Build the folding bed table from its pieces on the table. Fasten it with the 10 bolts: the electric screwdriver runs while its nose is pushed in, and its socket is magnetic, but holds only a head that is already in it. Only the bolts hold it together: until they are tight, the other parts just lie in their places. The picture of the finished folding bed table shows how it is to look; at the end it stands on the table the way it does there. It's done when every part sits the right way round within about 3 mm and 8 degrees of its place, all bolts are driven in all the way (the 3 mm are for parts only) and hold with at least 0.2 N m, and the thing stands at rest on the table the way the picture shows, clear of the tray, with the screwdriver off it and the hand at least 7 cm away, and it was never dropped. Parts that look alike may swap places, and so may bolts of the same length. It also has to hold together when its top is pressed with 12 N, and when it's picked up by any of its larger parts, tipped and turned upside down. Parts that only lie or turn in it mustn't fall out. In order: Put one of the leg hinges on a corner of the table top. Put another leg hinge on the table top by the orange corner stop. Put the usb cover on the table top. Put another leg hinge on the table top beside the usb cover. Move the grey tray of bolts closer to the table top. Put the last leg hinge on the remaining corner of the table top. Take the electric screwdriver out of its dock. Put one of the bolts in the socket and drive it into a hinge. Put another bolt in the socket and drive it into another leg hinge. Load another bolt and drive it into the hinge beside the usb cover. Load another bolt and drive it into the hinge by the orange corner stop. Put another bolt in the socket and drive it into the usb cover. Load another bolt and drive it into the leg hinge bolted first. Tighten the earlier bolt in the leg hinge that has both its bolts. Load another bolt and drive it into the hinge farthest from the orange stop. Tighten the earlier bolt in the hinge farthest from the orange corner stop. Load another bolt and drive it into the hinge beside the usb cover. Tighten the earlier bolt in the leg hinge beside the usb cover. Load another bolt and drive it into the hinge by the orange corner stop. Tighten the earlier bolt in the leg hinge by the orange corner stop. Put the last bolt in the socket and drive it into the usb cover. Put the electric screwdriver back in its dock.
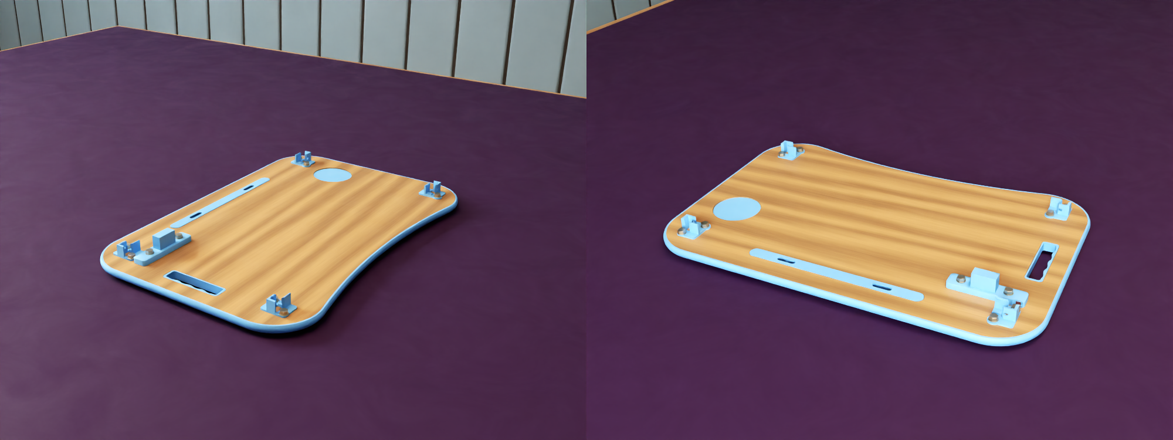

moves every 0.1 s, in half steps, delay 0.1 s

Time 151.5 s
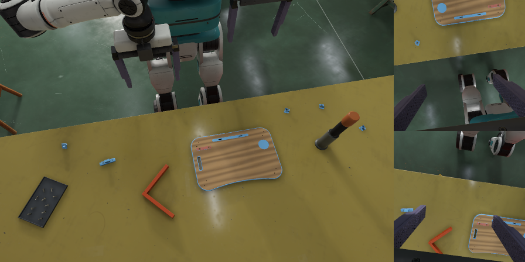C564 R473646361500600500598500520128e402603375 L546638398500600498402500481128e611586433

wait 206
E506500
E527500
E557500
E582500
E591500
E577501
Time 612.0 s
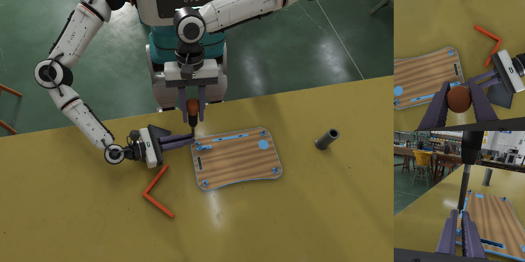C564 R501701340591523534535500406010e395652369 L503658336504593464400500490035e569583386

R519510473496500512500 L508480500500508500500
R532510457493500518500 L514486499502518500500
R540512444491502526500e554468460 L524496495502530500500
R545514436489502530500 L532508493500542500500
R543514436489500530500 L536516493500546500500
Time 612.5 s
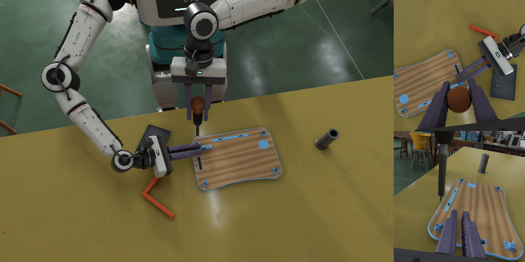C564 R508703329586539532534501406010e404648362 L506655335497593464400500508035e575584387

R540516440489500528500 L536520493500544500500
R532520451491500522500 L530526493500538500500
R521522467493502514500 L522532497500528500500e534524507
R511524480496502508500 L512532498500516500500
R502522492 L504528500
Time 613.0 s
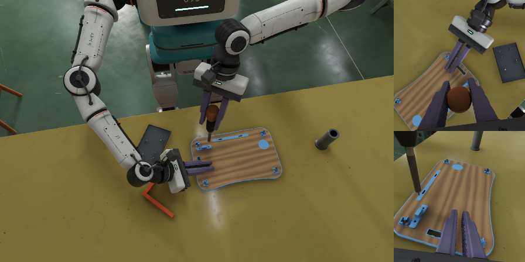C564 R517708316577557528534500406010e424643355 L514662333485593467409500541035e590592389

R502518500 L502524500
R500514500 L500516502
R500508500 L500506502
R500506500 L500500500
hold
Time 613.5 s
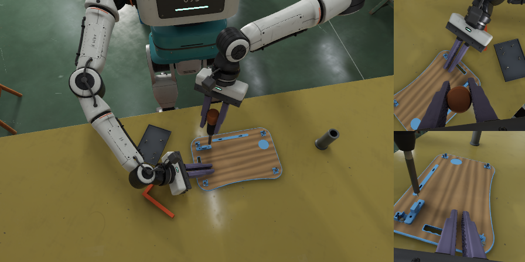C564 R517712315577558528534500406010e426645355 L515667333485593467409500542035e591595388

hold
hold
R498506502500500502500
hold
hold
R500506502
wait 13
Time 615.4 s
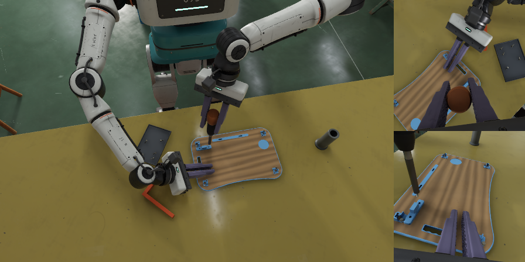C564 R517712315577558528534500406010e427645355 L515667333485593467409500542035e591595388

hold
hold
hold
hold
hold
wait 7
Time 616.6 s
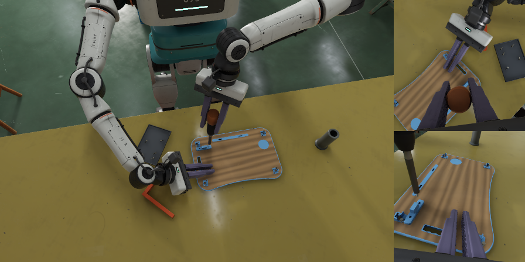C564 R517712315577558528534500406010e427645355 L515667333485593467409500542035e591595388

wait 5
L500506500
L500514498
L498516500
L498512500
L500508500
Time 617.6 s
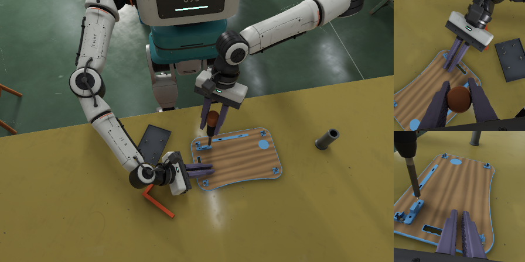C564 R518712315577558528534500406010e427645355 L514670333485593467409500542035e591596388

L502506500
L500504500
L500504500
hold
hold
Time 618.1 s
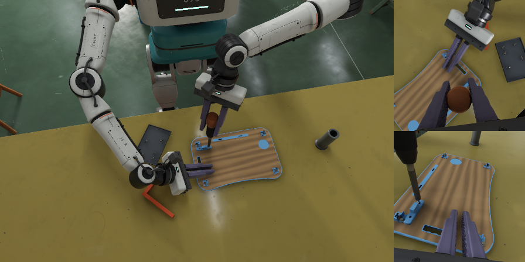C564 R517712315577558528534500406010e427645355 L514672333485593467409500542035e591597387

hold
hold
hold
hold
hold
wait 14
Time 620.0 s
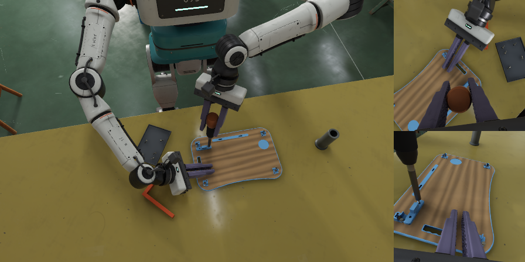C564 R517712315577558528534500406010e427645355 L514672333485593467409500542035e591597387

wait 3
L500500500
L498502500
L498504500
L500504500
L502504500
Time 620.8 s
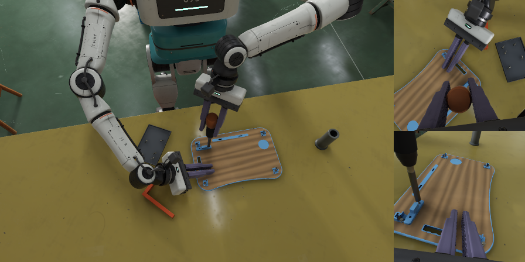C564 R517712315577558528534500406010e427645355 L514672333485593467409500542035e590597387

L502504500
hold
L500502500
hold
hold
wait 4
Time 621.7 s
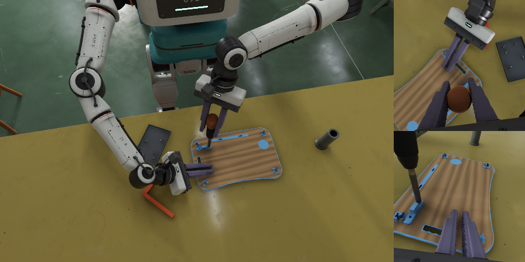C564 R517712315577558528534500406010e427645355 L514673333485593467409500542035e590598387

hold
hold
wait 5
L500500498
L500498498
hold
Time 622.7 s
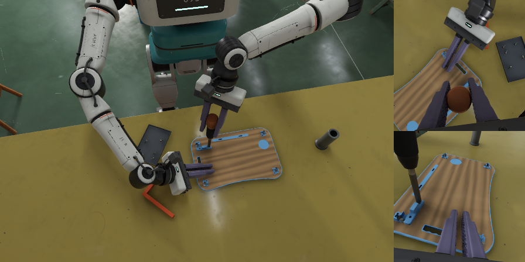C564 R517712315577558528534500406010e427645355 L514673333485593467409500542035e591598387

L498500500
L498502500
hold
hold
hold
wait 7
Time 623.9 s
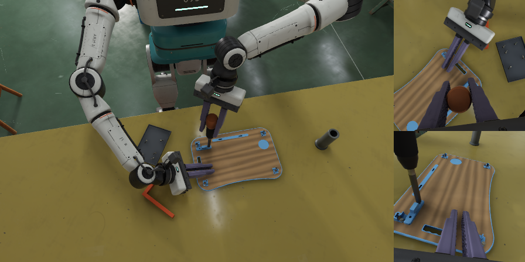C564 R517712315577558528534500406010e427645355 L514673333485593467409500542035e590598387

hold
hold
hold
L500500498
L500498498
hold
L500500500
L500502500
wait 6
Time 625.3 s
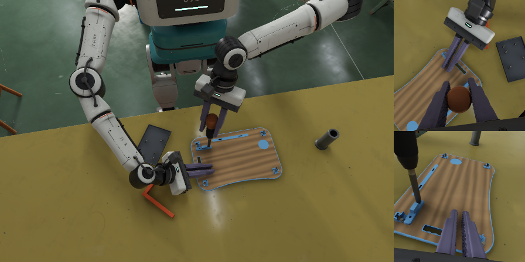C564 R517712315577558528534500406010e427645355 L514673333485593467409500542035e590598387

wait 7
L500504498
L500508498
L500510500
L500510500
L500510498
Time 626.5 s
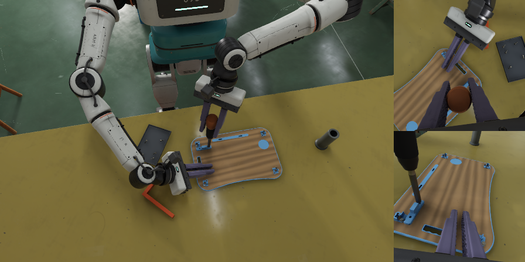C564 R517712315577558528534500406010e427645355 L514674333485593467409500542035e590598387

L502510498
L502510500
hold
hold
hold
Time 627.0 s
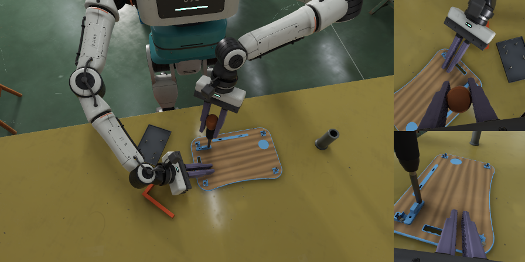C564 R517712315577558528534500406010e427645355 L514674333484593466409500542035e591599387

hold
hold
L500510500
hold
hold
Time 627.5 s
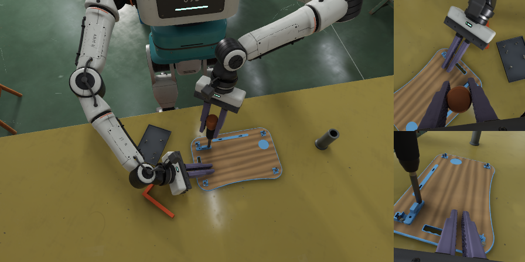C564 R517712315577558528534500406010e427645355 L514675333485593467409500542035e590599387

L500508500500502500500
hold
hold
L500510498
hold
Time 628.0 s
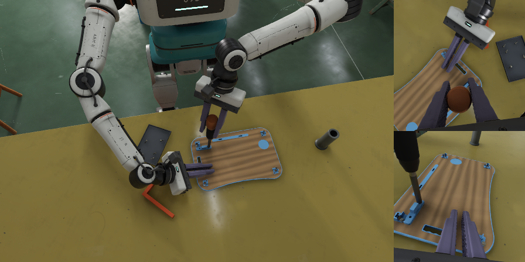C564 R517712315577558528534500406010e427645355 L514675333484593467410500543035e591599387

hold
hold
hold
hold
hold
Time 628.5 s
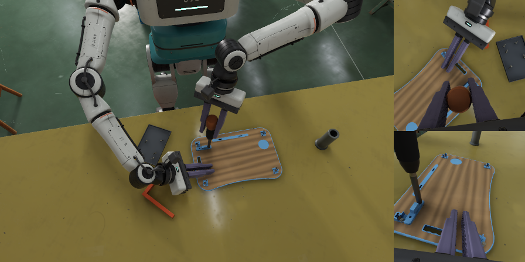C564 R517712315577558528534500406010e427645355 L514675333484593467410500543035e591599387

hold
hold
L500510500
hold
hold
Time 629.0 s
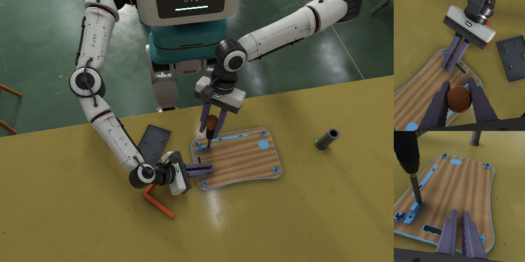C564 R517712315577558528534500406010e427645355 L514675333484593467410500543035e591599387

hold
hold
hold
L500510500
hold
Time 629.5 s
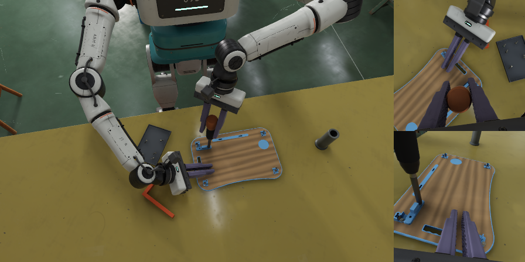C564 R517712315577558528534500406010e427645355 L514675333484593467410500543035e591599387

hold
hold
hold
hold
hold
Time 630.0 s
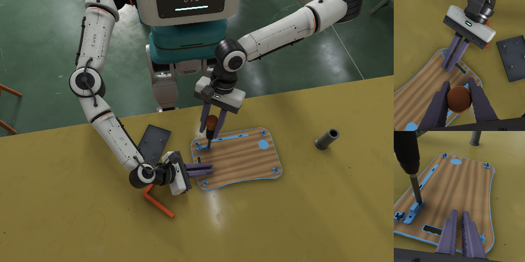C564 R517712315577558528534500406010e427645355 L514676333485593466410500543035e591599387

hold
L500506498
L500500498
L500498500
L500500500
hold
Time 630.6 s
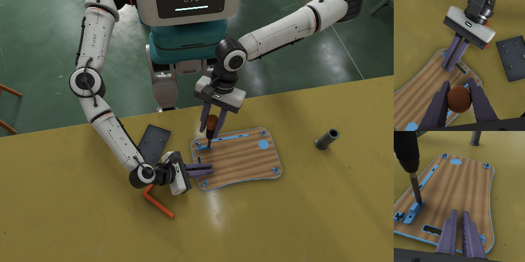C564 R517712315577558528534500406010e427645355 L514675333484593466410500543035e591599387

hold
hold
hold
hold
hold
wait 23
